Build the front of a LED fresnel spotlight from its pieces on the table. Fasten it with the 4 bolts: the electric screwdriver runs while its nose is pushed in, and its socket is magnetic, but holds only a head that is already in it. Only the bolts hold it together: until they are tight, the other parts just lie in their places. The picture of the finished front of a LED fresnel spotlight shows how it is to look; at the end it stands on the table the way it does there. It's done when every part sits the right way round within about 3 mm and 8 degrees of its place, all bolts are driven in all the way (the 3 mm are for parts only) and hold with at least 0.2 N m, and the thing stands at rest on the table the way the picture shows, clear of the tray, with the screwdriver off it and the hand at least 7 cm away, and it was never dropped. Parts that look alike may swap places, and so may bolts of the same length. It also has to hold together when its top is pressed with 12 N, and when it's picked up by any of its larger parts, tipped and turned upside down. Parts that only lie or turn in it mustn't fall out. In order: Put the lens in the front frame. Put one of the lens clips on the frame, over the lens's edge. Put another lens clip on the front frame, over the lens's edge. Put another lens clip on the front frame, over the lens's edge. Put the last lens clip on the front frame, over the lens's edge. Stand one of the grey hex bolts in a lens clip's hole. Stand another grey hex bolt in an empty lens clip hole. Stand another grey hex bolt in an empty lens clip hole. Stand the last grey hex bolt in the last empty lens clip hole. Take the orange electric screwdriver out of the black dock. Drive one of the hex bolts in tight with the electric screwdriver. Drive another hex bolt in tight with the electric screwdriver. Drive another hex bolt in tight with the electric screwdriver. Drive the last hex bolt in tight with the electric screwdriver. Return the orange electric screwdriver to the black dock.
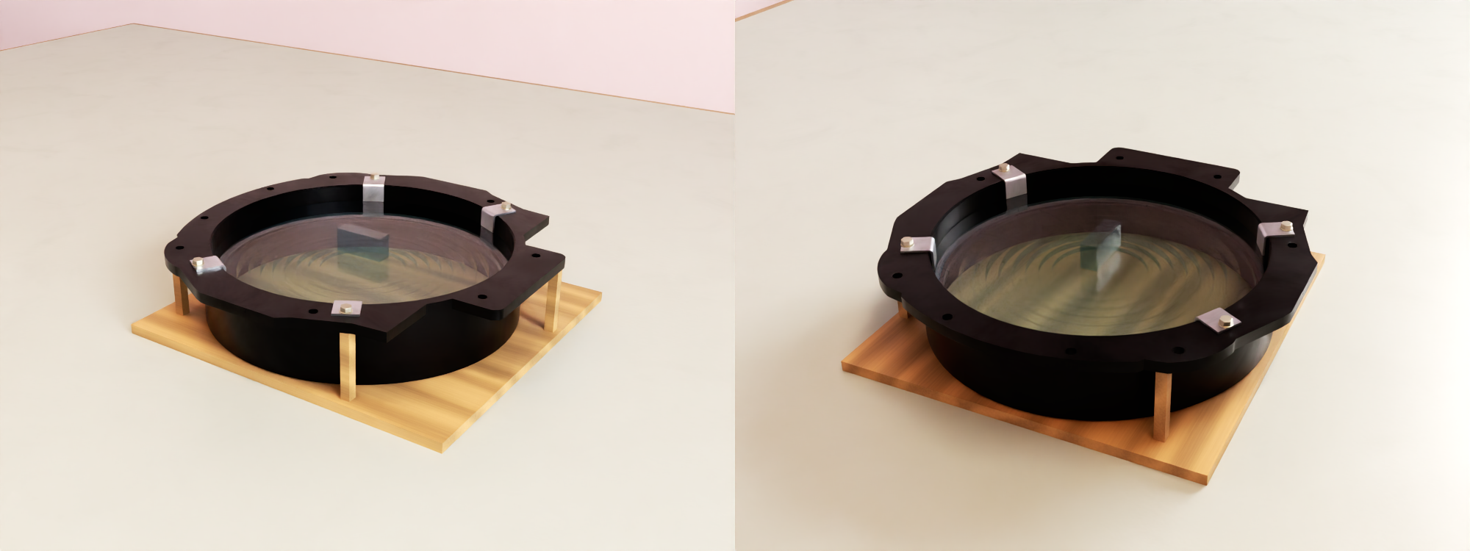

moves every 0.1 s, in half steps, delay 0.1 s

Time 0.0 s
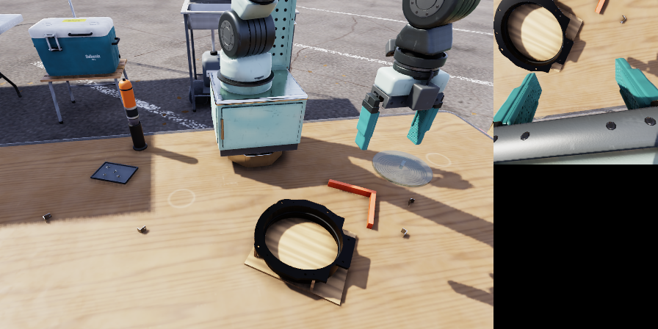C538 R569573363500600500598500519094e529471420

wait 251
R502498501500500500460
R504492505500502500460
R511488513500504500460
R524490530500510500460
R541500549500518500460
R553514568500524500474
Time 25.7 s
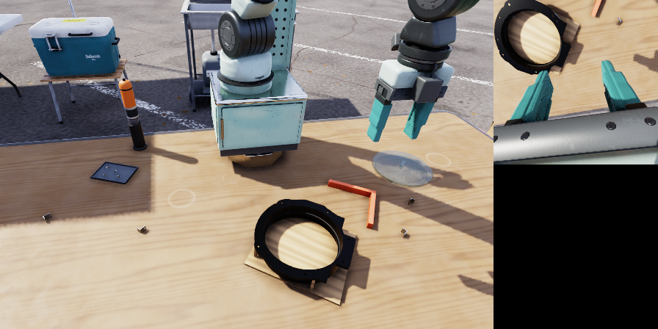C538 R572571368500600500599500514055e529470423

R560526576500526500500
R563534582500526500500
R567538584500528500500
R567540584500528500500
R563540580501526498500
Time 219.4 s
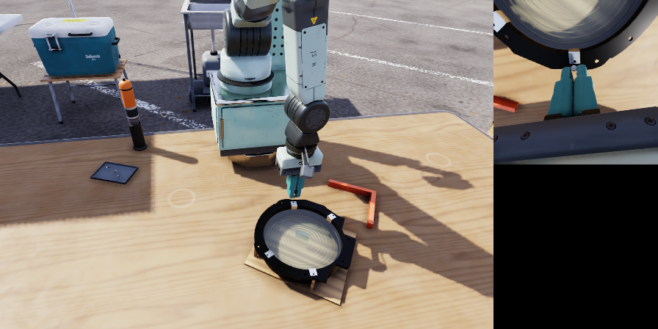C538 R535628387500600500402500481006e519490391

R502506497
R501506498
R500506500
R499506502
R500506500
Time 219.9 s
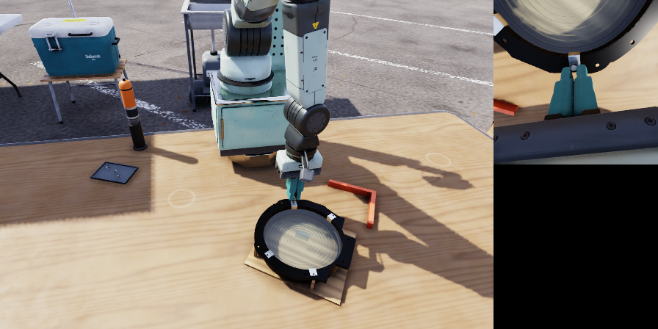C538 R535630387500600500402500481006e519491390

R500504500
R500504500
R500504500
hold
R498502499
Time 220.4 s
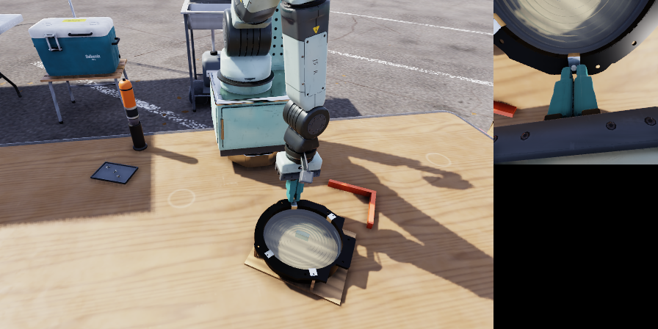C538 R535631387500600500402500481006e519493389

R498502499
R500504500
hold
R500504500
R500504500
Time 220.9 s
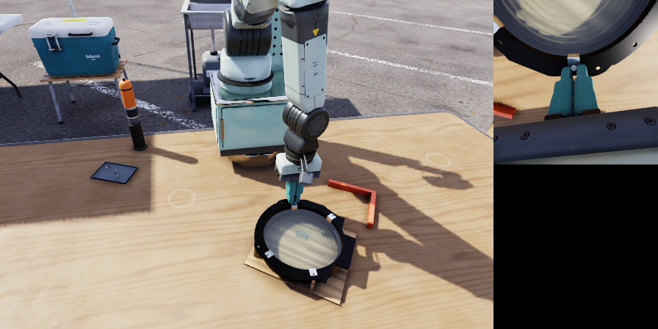C538 R535632387500600500402500481006e518493388

hold
R500502500
R500504500
hold
R500500500
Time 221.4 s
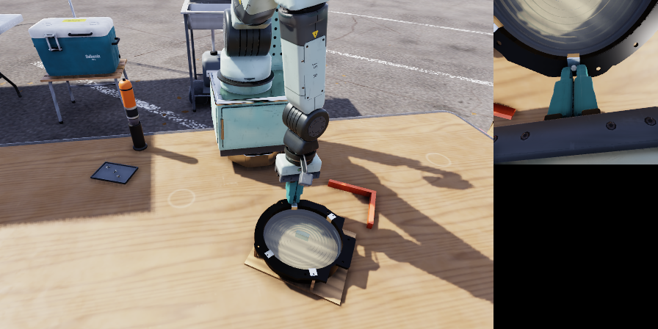C538 R535633387500600500402500481006e518494388

hold
hold
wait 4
R500500500500500500514
R500500500500498500510
hold
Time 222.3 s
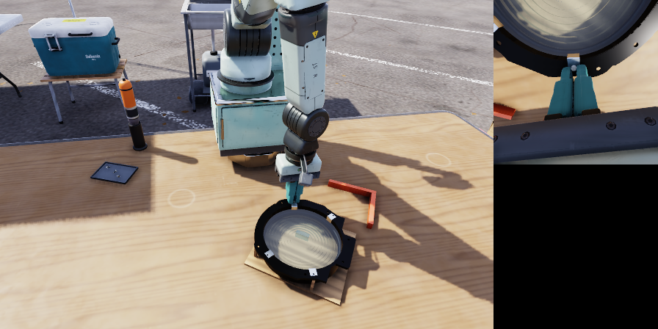C538 R535633387500600500402500481006e518494388

R500500500500500500500
hold
R500500500502500501500e503500502
R500500500504500500500
R500498500506502501500
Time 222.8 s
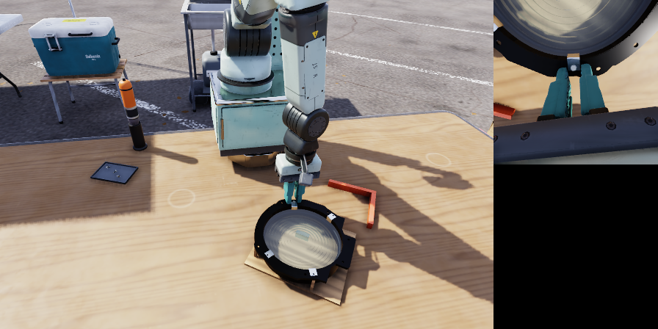C538 R535633387500600500402500480016e518494388

R500498500506502501500e494500499
R500500500508500502500e475506491
R500500500508500502500
R500498500511500502500
R500496500512500502500
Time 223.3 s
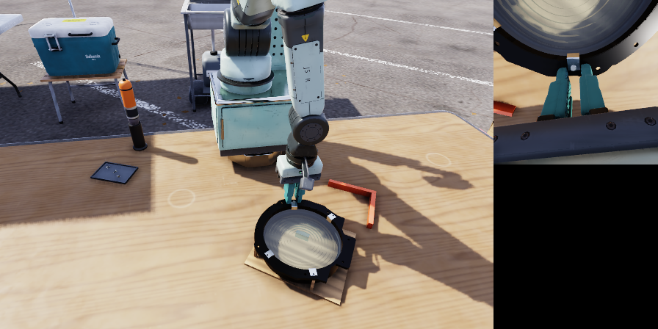C538 R535632387499600507402500481016e515495386

R499498502515500502500
R500498500517500503500
R500498500523500504500
R500496500527500506500
R500498500525500505500
